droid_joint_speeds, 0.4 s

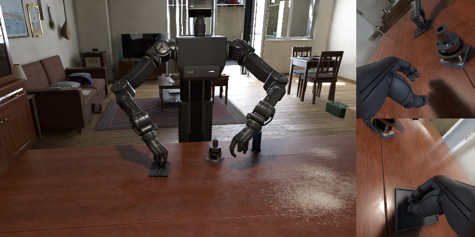R joints 36 46 -53 80 73 -46 -30, 539 -242 16, -2 -2 -100, 69 73 -3, 2, tips 13 32 105, 20 46 106, 6 47 105, -8 34 52, -18 34 47. L joints 58 29 -72 69 88 -52 -43, 580 89 71, 0 0 -100, -34 94 0, 40, tips 12 -13 104, 20 -65 105, 5 -66 105, -8 -34 56, -18 -32 50. Torso joints 748. Base. Camera 1563 -241 582, -94 7 -33, 8 100 -1

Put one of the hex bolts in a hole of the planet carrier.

[0.02, 0.04, 0.01, 0.07, -0.01, -0.04, 0.05, 1.00, 0.000, 0.000, 0.000, 0.000, 0.000, 0.000, 0.000, 0.000, 0.000, 0.000, 0.000, 0.000, 0.000, 0.000, 0.000, 0.00, 0.01, 0.00, 0.01, 0.00, 0.00, 0.01, 0.50, 0.000, 0.000, 0.000, 0.000, 0.000, 0.000, 0.000, 0.000, 0.000, 0.000, 0.000, 0.000, 0.000, 0.000, 0.000, 0.000, 0.000, 0.000, 0.000]
